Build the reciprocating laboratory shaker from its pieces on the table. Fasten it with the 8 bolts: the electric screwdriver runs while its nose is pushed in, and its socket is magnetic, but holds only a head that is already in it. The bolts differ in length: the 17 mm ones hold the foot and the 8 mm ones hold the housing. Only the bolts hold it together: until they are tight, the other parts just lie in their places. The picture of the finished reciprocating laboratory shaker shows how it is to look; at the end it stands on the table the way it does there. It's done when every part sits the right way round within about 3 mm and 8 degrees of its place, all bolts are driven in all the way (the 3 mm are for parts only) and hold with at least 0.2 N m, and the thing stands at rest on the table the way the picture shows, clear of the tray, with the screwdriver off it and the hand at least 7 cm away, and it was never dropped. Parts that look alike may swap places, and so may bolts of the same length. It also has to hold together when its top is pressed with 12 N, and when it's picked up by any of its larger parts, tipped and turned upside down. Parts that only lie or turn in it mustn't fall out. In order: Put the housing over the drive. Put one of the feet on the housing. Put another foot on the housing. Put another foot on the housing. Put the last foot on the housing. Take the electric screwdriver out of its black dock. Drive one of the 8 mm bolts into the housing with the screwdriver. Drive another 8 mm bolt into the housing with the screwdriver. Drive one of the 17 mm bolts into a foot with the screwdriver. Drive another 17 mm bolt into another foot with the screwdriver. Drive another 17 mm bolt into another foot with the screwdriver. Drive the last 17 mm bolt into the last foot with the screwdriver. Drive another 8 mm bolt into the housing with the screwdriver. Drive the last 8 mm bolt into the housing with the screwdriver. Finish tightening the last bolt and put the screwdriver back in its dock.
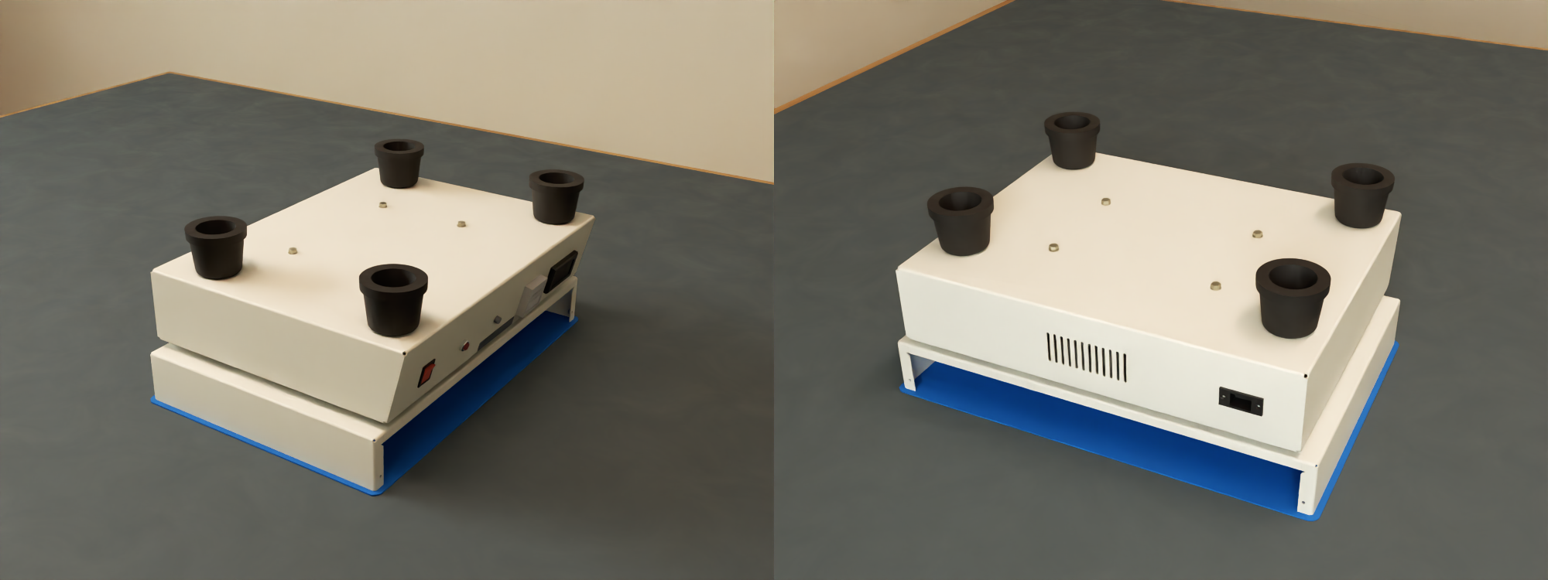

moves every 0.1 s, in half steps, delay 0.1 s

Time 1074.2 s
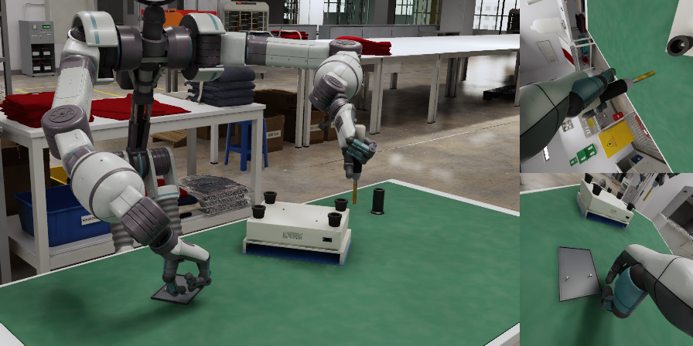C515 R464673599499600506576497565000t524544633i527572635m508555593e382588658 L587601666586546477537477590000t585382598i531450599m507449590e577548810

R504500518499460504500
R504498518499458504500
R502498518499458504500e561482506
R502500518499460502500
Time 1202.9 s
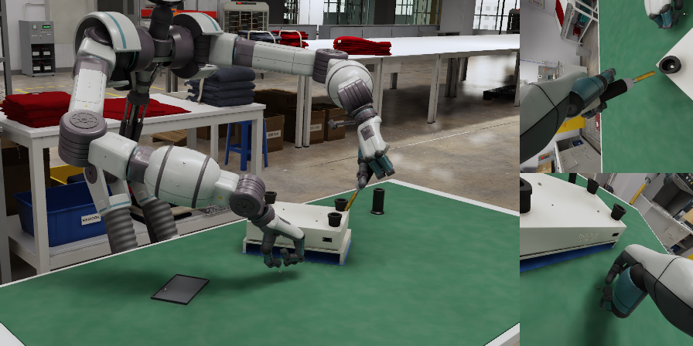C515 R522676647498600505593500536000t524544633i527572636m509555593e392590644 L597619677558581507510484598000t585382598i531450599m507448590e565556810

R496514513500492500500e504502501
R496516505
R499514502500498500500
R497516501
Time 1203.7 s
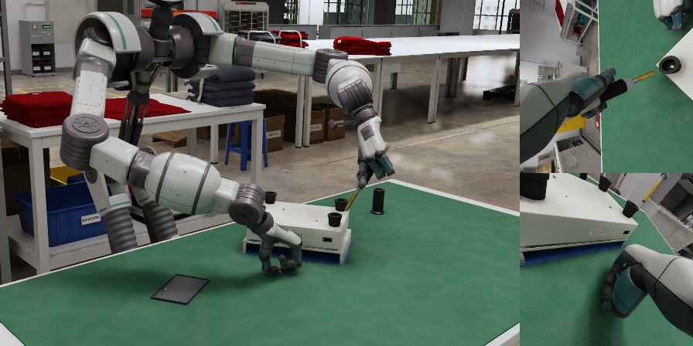C515 R521681648498600505592500540000t524544633i527572635m509555593e393592645 L597619677558581507510484598000t585382598i531450599m507448590e565556810

hold
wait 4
Rt500503500i500497500
Rt500505500i500496500
Ri500496500
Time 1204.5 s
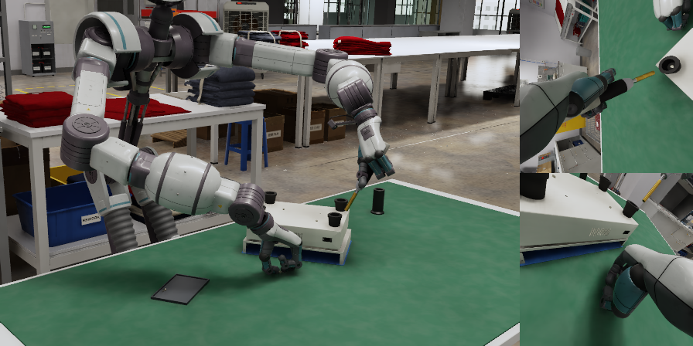C515 R521681649498600505592500540000t524546633i527571635m509555593e394592645 L597619677558581507510484598000t585382598i531450599m507448590e565556810

Rt500504500i501496501
Rt500501500i500499501
Rt500501499i500499499m500500498
Rm500499496
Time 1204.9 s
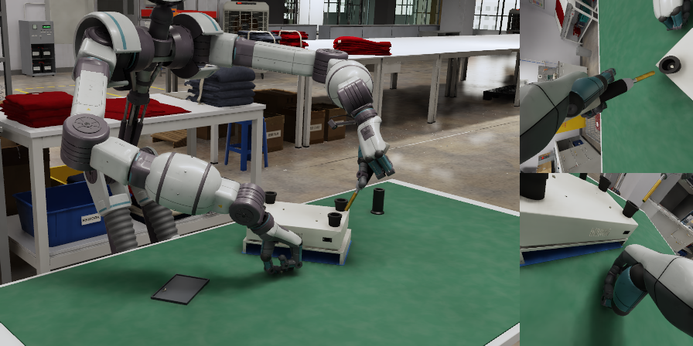C515 R521681649498600505592500540000t524549633i528567635m509555593e394592645 L597619677558581507510484598000t585382598i531450599m507448590e565556810

Rt500502499i500498499
R500500500m500500496
R500496500m500500496
R500490500
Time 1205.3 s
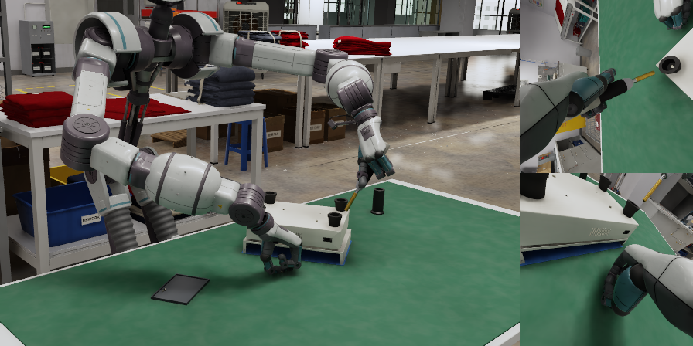C515 R521681649498600505592500540000t524550633i528567635m509554588e393592645 L597619677558581507510484598000t585382598i531450599m507448590e565556810

R500486500m500500498
R501480496
R503476491
R506472483m500500499
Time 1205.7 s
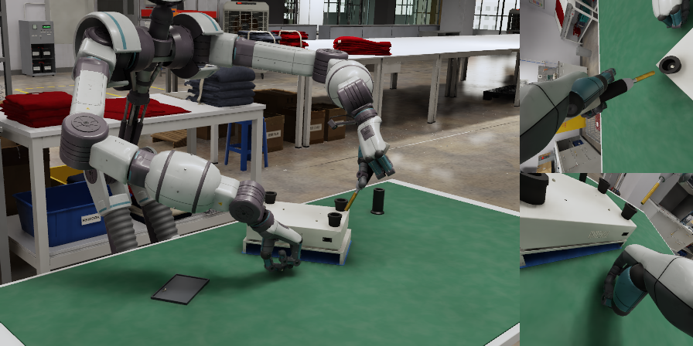C515 R522678648498600505592500540000t524550633i528566635m509554585e393590644 L597619677558581507510484598000t585382598i531450599m507448590e565556810

R510476478
R509484480
hold
hold
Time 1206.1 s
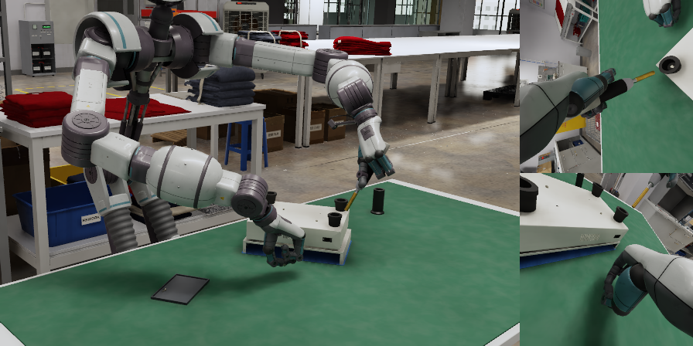C515 R523673644498600505592500540000t524550633i528566635m509554585e395589644 L597619677558581507510484598000t585382598i531450599m507448590e565556810

R500498500
hold
hold
hold
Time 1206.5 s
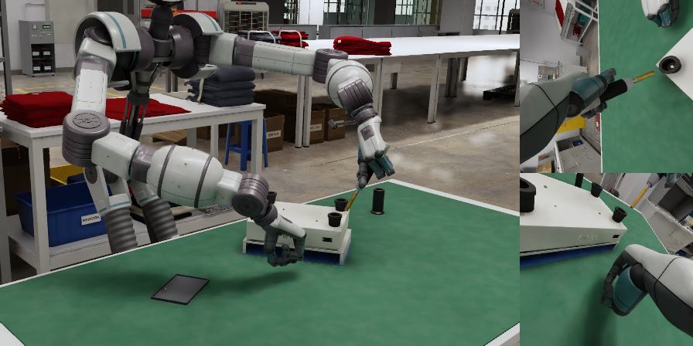C515 R523673644498600505592500540000t524550633i528566635m509554585e395589644 L597619677558581507510484598000t585382598i531450599m507448590e565556810

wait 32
Ri500498499
hold
hold
hold
hold
hold
hold
hold
hold
hold
R498496499 L497496497
R497490501498500499500 L491494490499502502500
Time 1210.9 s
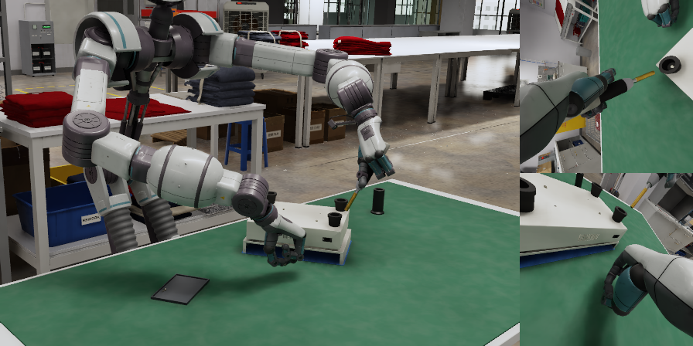C515 R523673644498600505592500540000t524550633i528566635m509554585e394589644 L597619677558581507510484598000t585382598i531450599m507448590e565556810

R496482501497498495500 L481492477498506499500
R491474501493494489500e472486490 L469490462498510499500
R483468501489492484500 L457488447498514499500
R479466499485488476500 L446482435496516499500
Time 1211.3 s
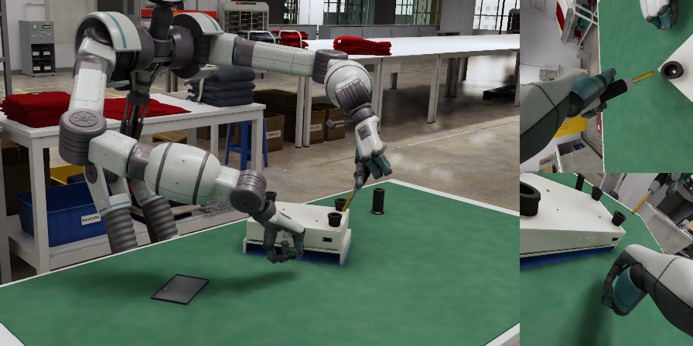C515 R522669644503600501591497542000t524550633i528566635m509554585e389587642 L593618671559581504515485598000t585382598i531450599m507448590e564556805

R474468502482486471500 L438478428496518499500e486492449
R472468501481486468500 L435476425496520499500
R472470501481486468500 L436472426496520499500
R472472501481486468500 L436480428496520499500
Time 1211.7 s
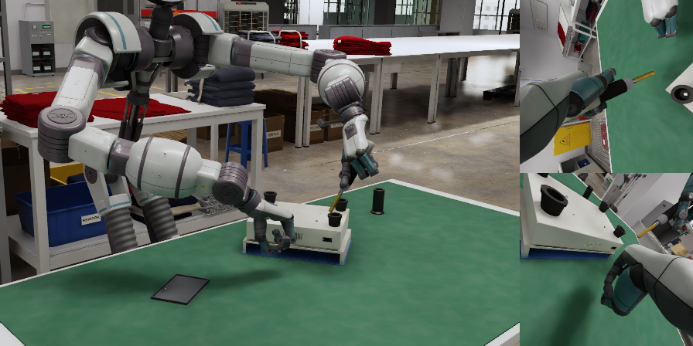C515 R518661643526596488584484552000t524550633i528566635m509554585e374586642 L579613654560580493529487595000t585382598i531450599m507448590e561555794

R475474500479486470500 L438482428496520499500e479494444
R473472497479486468500 L438480428496518499500
R473474499479484468500 L436478428496518499500
R473478499481484468500 L436482428496520499500e473496442
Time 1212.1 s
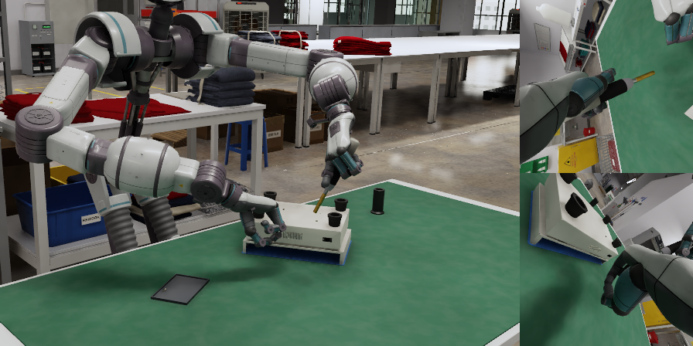C515 R514656643546587480574475562000t524550633i528566635m509554585e361588644 L568610641560578485539488591000t585382598i531450599m507448590e556554782

R475478498481484468500 L439480424494520498500
R475478498479486468500 L441480425496520499500
R475476498479486468500 L442482430496518499500e465494442
R475476498479484468500 L447484440496516499500
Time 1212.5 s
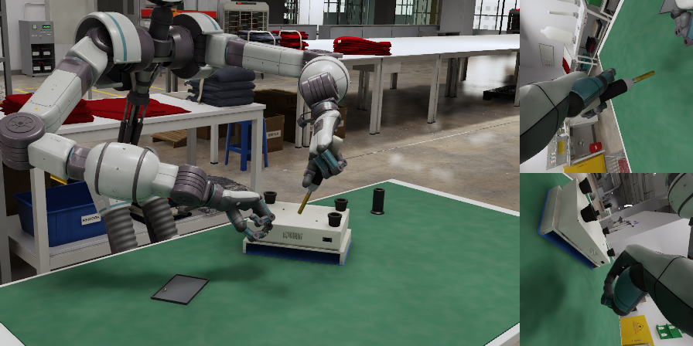C515 R510650642566571474561470573000t524550633i528566635m509554585e349596650 L556606624559577474552489585000t585382598i531450599m507448590e550553770

R474474495479484468500e459560547 L455486451496514499500
R476478496479486468500 L467490466497510501500
R478476497479486468500 L482492479499506502500
R480478497479486468500
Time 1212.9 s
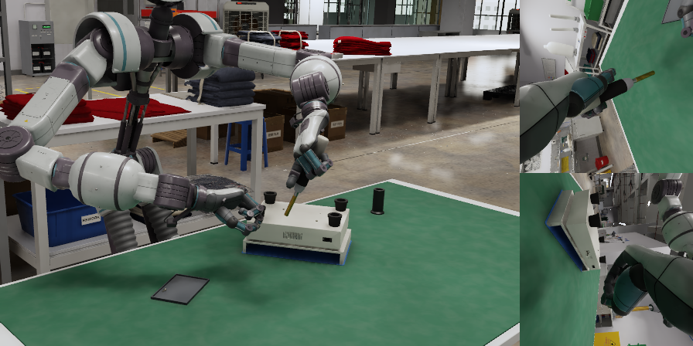C515 R505643641584548473544470585000t524550633i528566635m509554585e342608660 L547604614557576468558490581000t585382598i531450599m507448590e545553763

R480478497481486468500e492572561 L498498499
R482480496484488471500e502574562
R484484497487490477500e510566556
R490492499489492484500e513550542
